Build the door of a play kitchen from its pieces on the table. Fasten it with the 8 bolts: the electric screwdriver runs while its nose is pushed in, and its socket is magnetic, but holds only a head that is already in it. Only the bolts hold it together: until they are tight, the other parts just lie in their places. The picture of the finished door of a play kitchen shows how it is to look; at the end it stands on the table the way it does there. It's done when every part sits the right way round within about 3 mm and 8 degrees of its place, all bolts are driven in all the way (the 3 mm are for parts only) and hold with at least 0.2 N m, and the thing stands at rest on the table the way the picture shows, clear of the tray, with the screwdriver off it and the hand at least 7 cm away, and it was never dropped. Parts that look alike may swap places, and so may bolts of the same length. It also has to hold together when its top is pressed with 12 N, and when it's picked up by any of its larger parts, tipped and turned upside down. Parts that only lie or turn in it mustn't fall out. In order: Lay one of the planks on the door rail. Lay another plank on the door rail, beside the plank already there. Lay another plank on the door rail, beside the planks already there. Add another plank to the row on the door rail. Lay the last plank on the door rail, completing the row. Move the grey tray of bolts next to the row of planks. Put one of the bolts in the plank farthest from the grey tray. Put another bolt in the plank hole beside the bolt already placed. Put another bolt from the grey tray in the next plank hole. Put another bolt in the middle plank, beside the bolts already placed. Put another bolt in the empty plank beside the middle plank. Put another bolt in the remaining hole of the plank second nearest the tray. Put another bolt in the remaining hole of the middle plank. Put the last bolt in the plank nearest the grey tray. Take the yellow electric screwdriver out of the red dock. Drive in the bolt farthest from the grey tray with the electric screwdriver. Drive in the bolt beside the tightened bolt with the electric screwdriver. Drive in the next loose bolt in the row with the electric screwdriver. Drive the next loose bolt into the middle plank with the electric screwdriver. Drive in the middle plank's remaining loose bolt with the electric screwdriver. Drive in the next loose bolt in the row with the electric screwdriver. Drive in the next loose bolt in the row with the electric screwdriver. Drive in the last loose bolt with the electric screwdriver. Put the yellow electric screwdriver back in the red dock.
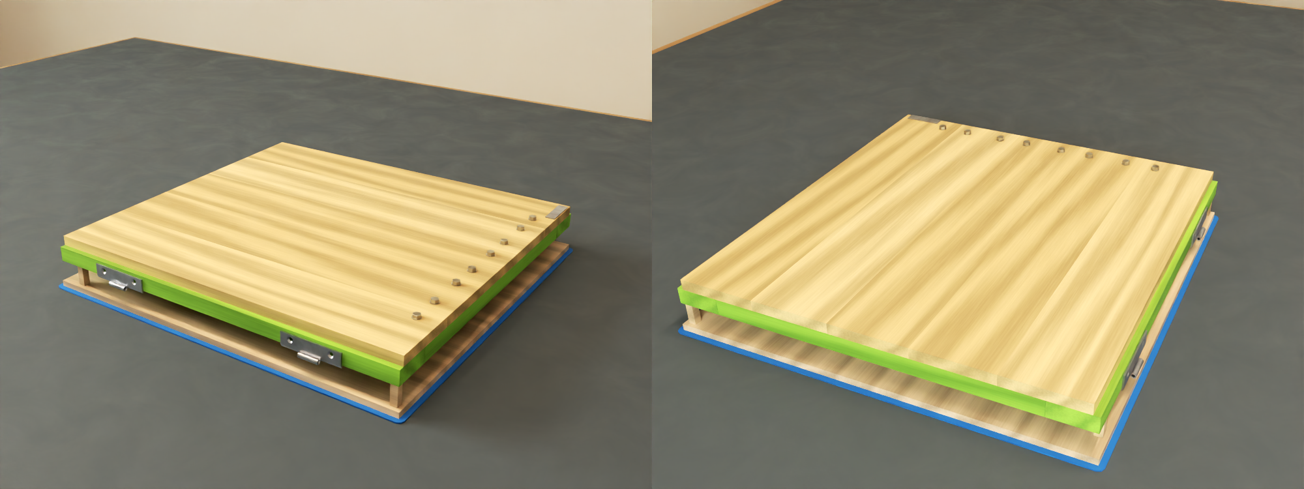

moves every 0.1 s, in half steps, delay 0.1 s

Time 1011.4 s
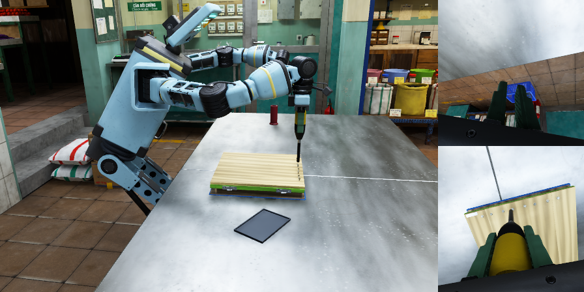C519 R570592552500600500481500402037e497560541 L603596751537585537431500572013e508546749

hold
hold
hold
hold
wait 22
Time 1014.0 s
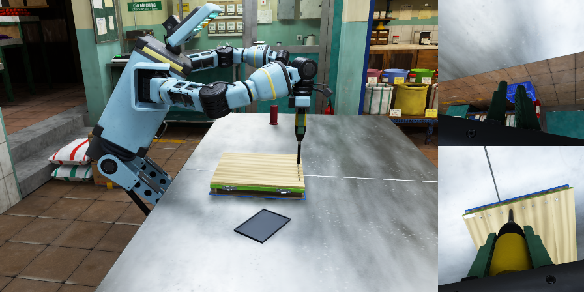C519 R570593551500600500481500402037e497560541 L603596751537585537431500572013e508547749

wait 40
R497502500
R497508500
R498512501
R498512501
R500512500
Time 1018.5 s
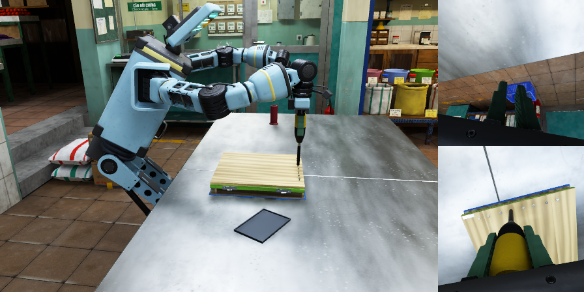C519 R569594551500600500481500402037e496561540 L603596751537585537431500572013e508547749

R500512500
R502512499
hold
R499510498
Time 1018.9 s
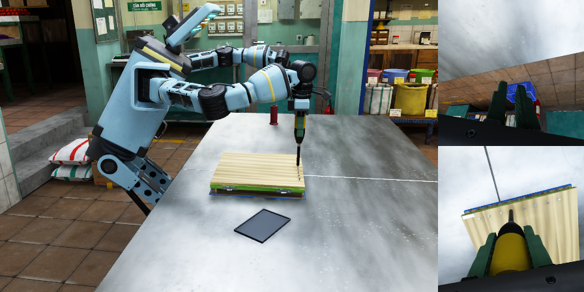C519 R569595551500600500481500402037e496561540 L603596751538585537431500572013e508547749

R499510498
R502512499
R502512499
hold
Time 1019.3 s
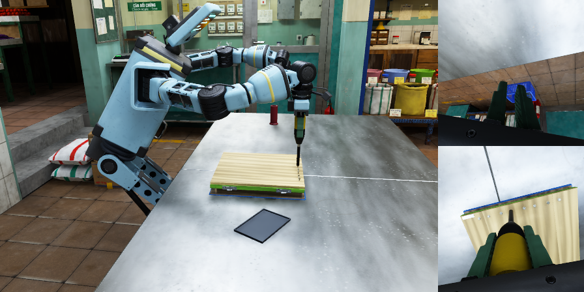C519 R569596551500600500481500402037e496562540 L603596751538585537431500572013e508547749

R499512498
hold
R502512499
R502512499
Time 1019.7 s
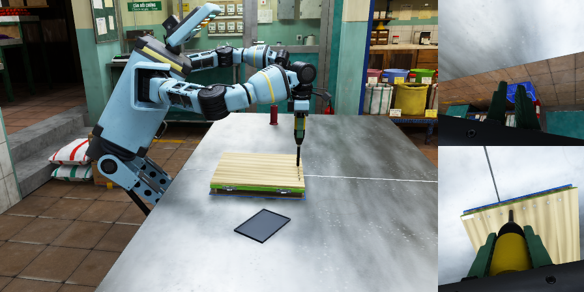C519 R569596551500600500482500402037e496562540 L603596751538585537431500572013e508547749

R502514499
hold
hold
hold
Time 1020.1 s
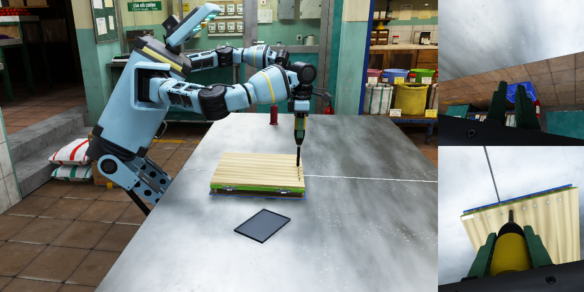C519 R569596551500600500481500402037e496562540 L603596751538585537431500572013e508547749

hold
hold
R499514498
hold
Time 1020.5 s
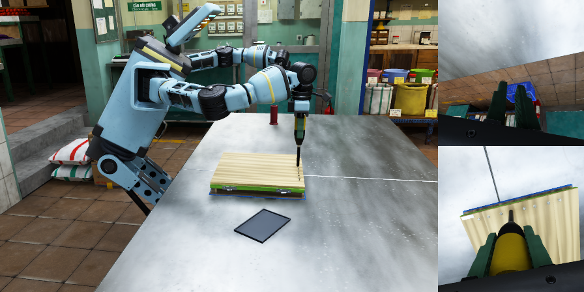C519 R569596551500600500482500402037e496562540 L603596751538585537431500572013e508547749

hold
R502514499
hold
hold
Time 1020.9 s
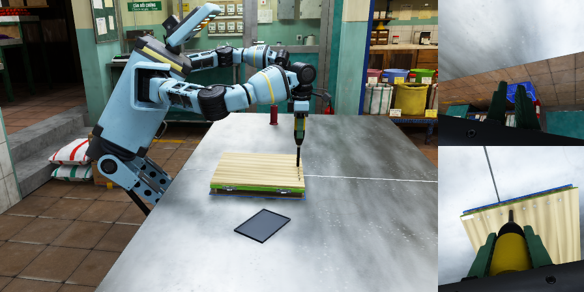C519 R569597551500600500481500402037e496562540 L603596751538585537431500572013e508547749

hold
hold
hold
hold
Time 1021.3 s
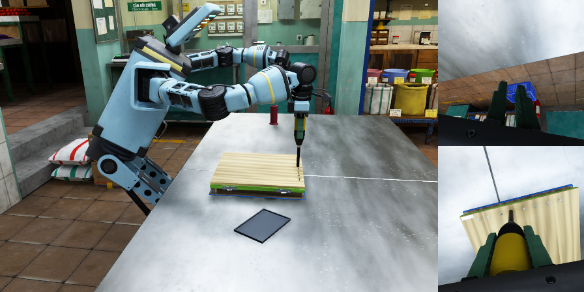C519 R569597551500600500481500402037e496562540 L603596751538585537431500572013e508547749

R500514497
hold
hold
hold
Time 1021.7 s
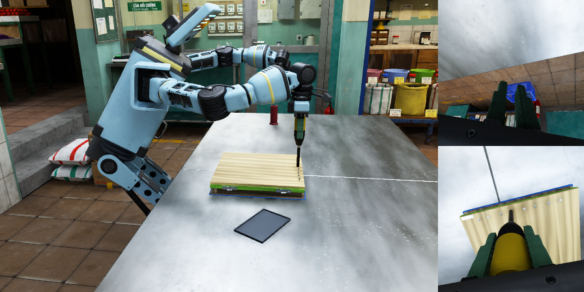C519 R569597551500600500482500402037e496562540 L603596751538585537431500572013e508547749

R502514499
hold
hold
hold
